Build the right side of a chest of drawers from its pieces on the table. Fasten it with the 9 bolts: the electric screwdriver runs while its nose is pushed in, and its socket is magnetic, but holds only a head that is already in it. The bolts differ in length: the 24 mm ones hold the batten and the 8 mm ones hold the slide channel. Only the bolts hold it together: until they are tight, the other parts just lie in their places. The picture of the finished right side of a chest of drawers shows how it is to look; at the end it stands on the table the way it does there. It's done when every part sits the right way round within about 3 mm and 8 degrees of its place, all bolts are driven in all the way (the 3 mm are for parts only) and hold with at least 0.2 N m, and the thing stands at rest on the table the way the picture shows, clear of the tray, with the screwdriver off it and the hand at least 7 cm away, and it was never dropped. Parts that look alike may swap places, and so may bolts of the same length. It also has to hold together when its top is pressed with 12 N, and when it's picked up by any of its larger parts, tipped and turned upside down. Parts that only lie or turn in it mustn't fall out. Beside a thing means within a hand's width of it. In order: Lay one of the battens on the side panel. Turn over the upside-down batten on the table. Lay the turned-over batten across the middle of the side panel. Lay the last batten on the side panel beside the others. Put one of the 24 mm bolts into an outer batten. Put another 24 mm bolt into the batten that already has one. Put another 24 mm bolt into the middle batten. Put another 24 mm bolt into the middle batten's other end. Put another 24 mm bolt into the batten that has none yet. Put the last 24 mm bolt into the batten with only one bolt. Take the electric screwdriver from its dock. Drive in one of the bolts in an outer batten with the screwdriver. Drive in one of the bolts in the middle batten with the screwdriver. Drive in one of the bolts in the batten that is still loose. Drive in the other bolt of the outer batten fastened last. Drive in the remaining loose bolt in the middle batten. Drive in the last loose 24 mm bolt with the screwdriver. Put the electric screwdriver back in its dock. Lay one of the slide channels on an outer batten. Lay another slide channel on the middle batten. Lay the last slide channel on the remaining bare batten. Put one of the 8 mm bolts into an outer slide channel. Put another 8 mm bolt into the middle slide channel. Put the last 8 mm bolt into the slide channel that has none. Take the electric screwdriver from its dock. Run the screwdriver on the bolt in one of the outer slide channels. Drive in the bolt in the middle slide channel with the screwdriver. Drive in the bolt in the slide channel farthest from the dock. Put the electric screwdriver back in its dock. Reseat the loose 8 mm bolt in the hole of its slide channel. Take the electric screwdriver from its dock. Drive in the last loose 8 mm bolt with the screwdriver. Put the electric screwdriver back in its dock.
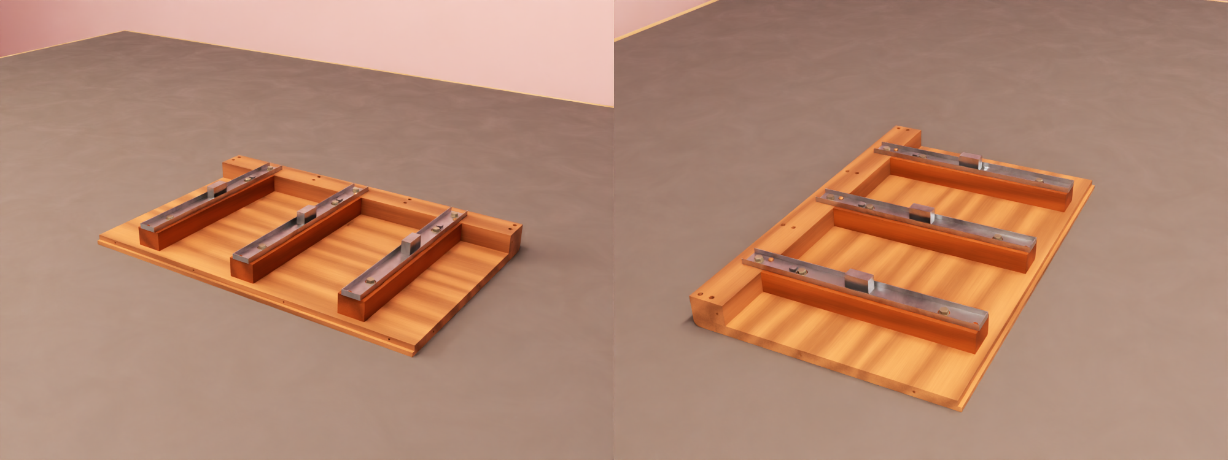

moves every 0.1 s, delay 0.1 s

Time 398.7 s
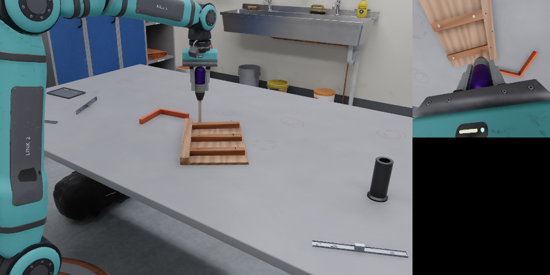C523 R495588562500600501400500499035

hold
hold
hold
hold
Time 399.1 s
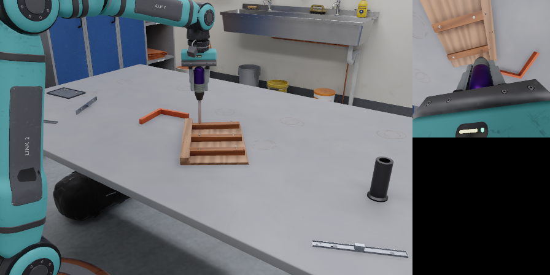C523 R494589562500600500400500499035

hold
R500504500
hold
hold
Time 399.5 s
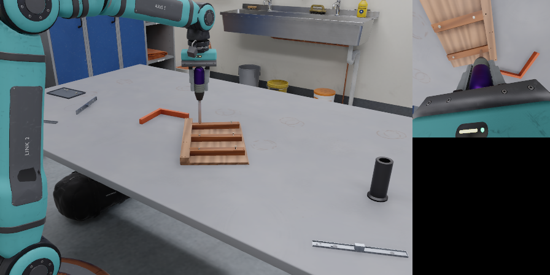C523 R494589562500600500400500499035

R500504499
hold
R500504499
hold
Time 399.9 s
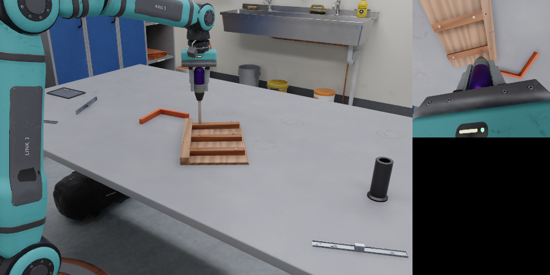C523 R494589562500600500400500499035

hold
R500505500
hold
R500504499
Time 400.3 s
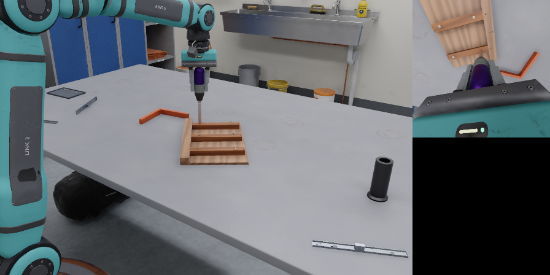C523 R494589562500600500400500499035

hold
R500504499
hold
hold
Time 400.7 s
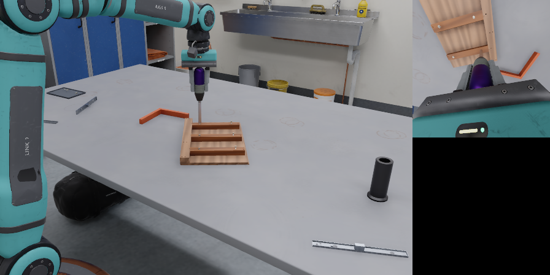C523 R494589562500600500400500499035

R500504500
hold
R500504499
R500504499
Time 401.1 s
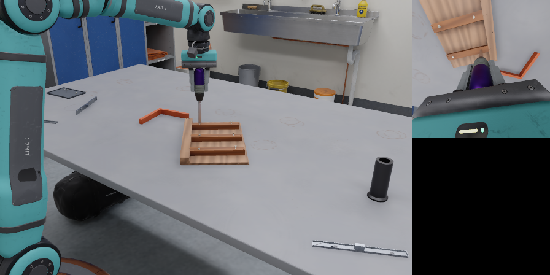C523 R495589562500600500400500499035

hold
hold
R500505500
hold
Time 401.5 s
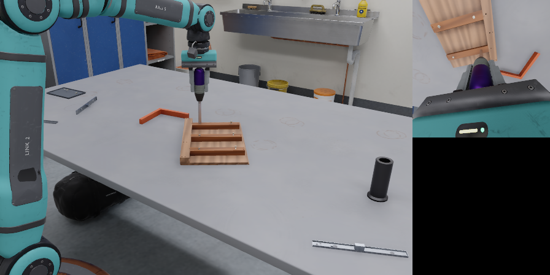C523 R495590562500600500400500499035

hold
R500504499
hold
R500504499
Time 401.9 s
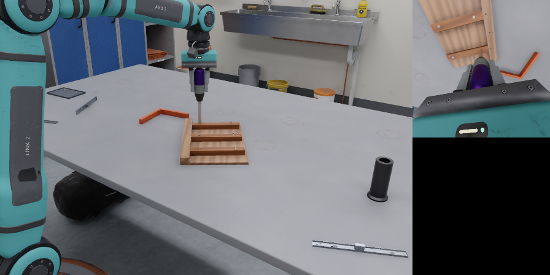C523 R495590562500600500400500499035

hold
hold
hold
hold
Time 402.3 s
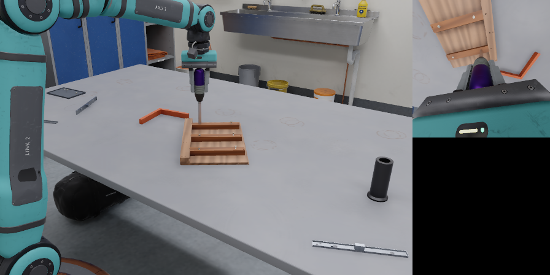C523 R495590562500600500400500499035

hold
hold
hold
hold
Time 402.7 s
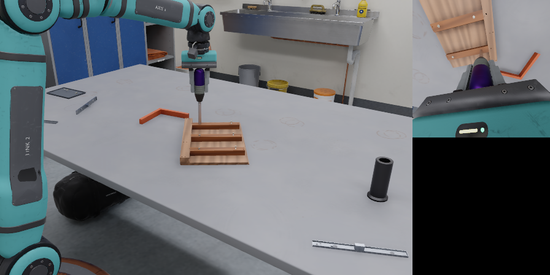C523 R494590562500600500400500498035

R500504499
hold
R500505499
hold
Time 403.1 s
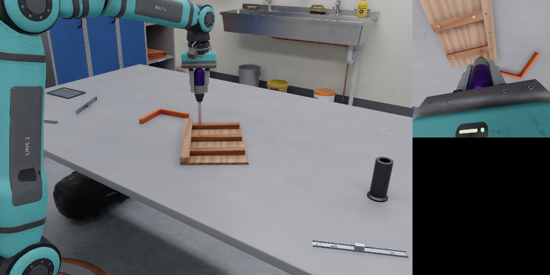C523 R494590562500600500400500499035

hold
R500504499
hold
hold
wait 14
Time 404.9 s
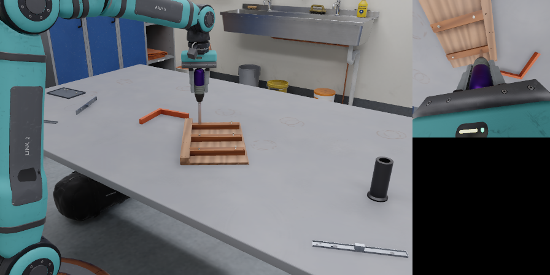C523 R494590562500600500400500499035

hold
hold
hold
hold
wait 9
